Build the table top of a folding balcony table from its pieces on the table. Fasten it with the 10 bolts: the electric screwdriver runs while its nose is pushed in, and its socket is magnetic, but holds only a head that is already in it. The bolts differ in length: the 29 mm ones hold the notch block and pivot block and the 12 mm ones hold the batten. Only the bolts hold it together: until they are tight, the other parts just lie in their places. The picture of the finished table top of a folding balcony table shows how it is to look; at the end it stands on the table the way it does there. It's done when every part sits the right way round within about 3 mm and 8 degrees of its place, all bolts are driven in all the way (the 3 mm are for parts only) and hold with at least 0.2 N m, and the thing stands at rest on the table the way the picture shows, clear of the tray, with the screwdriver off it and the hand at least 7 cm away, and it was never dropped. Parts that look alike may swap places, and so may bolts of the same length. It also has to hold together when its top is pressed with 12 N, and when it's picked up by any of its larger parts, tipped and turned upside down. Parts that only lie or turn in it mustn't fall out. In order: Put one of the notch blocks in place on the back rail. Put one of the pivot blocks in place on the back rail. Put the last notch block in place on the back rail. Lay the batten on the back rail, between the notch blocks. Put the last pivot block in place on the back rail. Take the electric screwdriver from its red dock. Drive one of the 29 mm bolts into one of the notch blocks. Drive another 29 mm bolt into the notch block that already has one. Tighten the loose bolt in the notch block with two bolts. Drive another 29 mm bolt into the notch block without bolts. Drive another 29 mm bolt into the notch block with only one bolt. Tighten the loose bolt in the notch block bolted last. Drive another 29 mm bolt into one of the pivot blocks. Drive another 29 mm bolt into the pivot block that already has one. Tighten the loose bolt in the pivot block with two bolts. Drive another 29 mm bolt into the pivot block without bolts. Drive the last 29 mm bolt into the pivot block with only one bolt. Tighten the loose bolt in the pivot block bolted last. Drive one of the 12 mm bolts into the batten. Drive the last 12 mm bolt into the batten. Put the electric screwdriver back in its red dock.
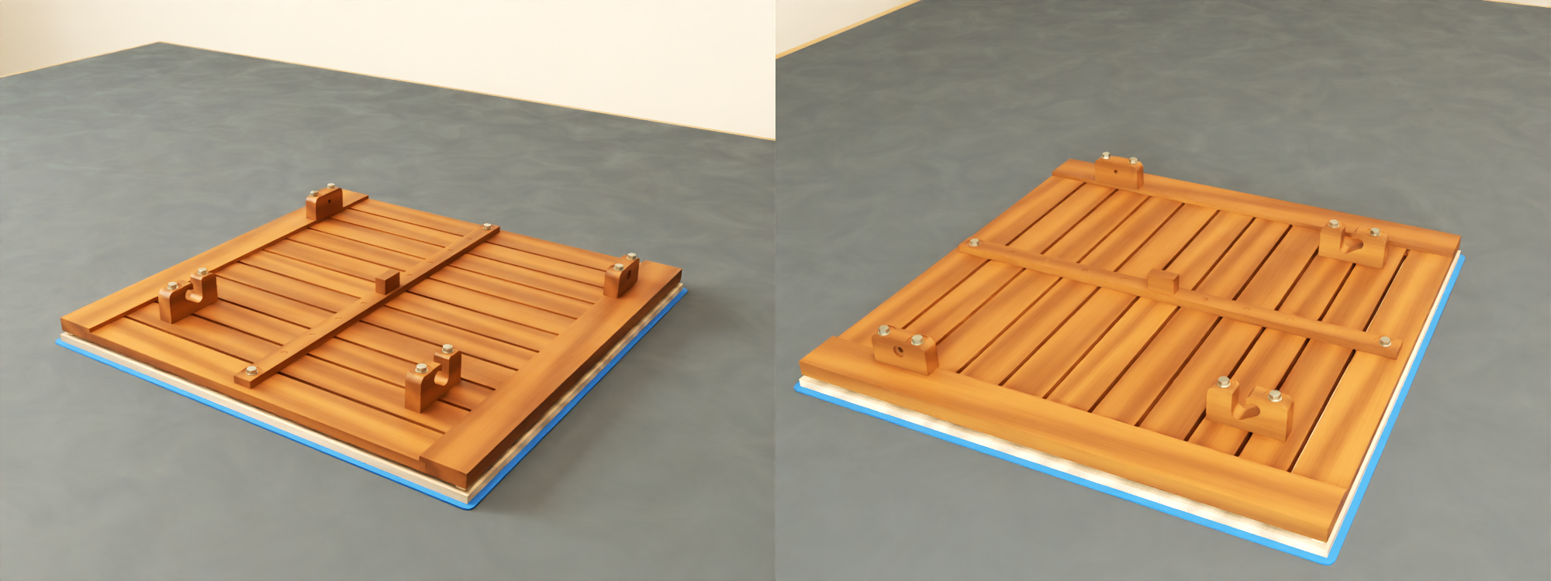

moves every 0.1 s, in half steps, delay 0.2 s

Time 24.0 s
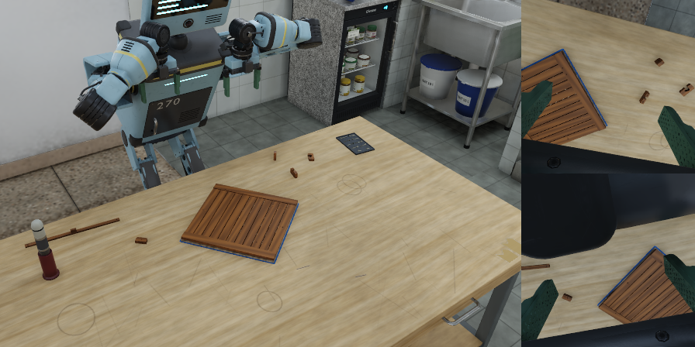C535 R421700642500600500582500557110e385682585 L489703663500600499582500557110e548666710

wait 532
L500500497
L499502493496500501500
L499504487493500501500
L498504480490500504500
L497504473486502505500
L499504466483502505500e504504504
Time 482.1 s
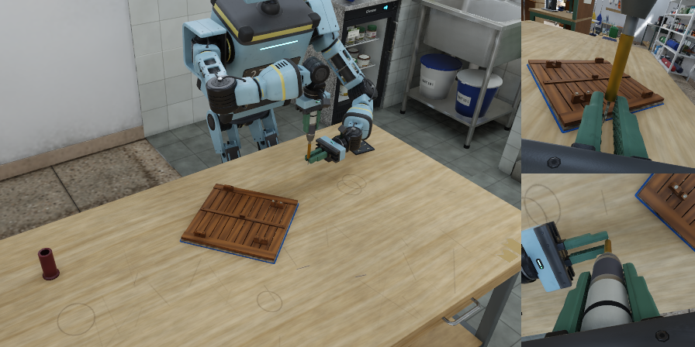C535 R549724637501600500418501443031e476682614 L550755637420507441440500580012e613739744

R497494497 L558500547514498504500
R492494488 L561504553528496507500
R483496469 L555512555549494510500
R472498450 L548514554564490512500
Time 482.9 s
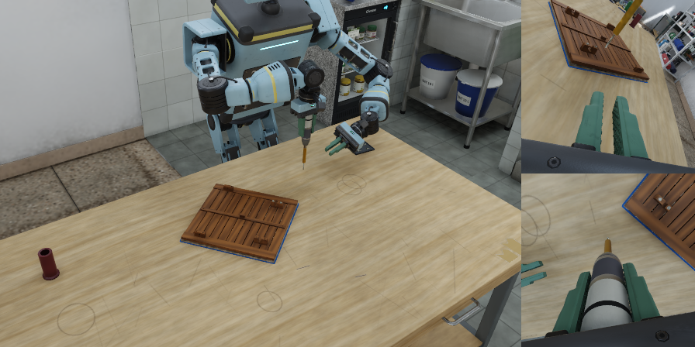C535 R542724624501600500418501443031e464682612 L571758657424532443435453559012e635716760

R449508407 L540520550573464510500
R447510411e452496500 L540516550570460510500
R448510412 L541516552568458507500
R451510415 L542518553566454505500
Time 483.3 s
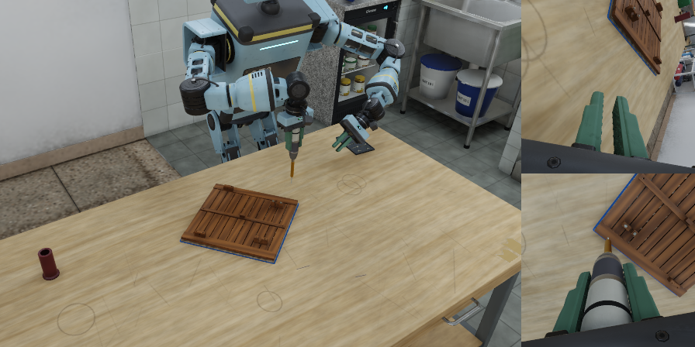C535 R529726601501600500418501443031e452682612 L581763670436558451433426500012e642697761

R452512419 L543516551562452503500
R453510424 L540514550557452500500
R449506422 L537512550552450499500
R445504420 L535514552551446497500
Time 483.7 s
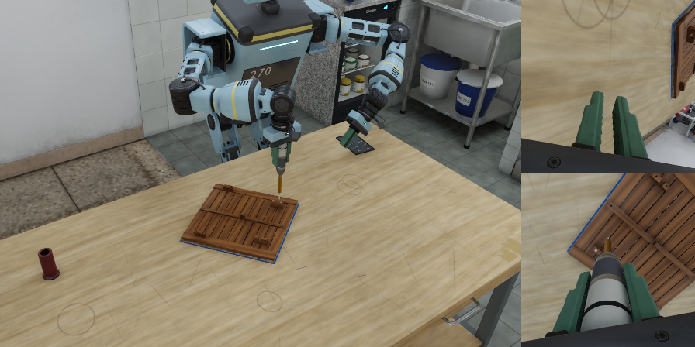C535 R519729586501600500418501443031e446683612 L589766680447575460443434452012e644682762

R444506419 L535516552550444496500e499482511
R452512425 L537516553547440493500e501514534
R461520436 L542514556544434490500e500532545
R474532456499500501500 L546512561543430485500e499536547
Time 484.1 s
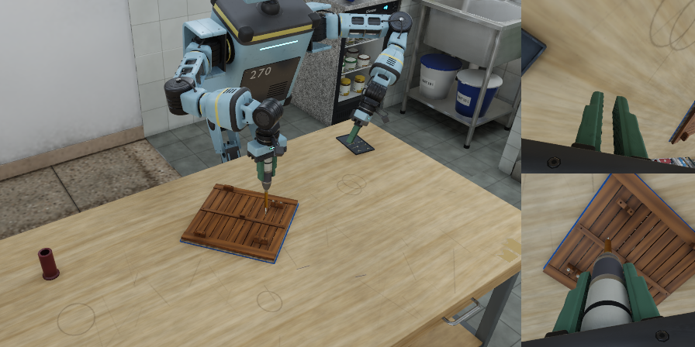C535 R508731568501600500418501443031e444683613 L596768691463589472470460413012e644677765

R487532474 L548510559539428484500
R496526490 L546514558535428482500
R499518499 L544518552531432480500
R500508500 L534526544524444481500e498518507
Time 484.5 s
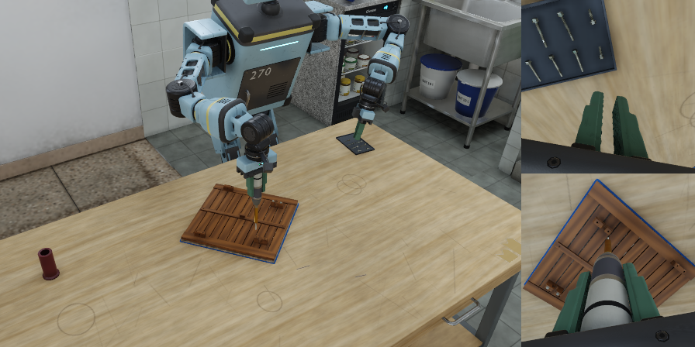C535 R503737559501600500418501443031e445685612 L606771704484598487518489402012e643682774

L524534535516458485500
L510542520509476492500
L501544507503490497500
L500532500
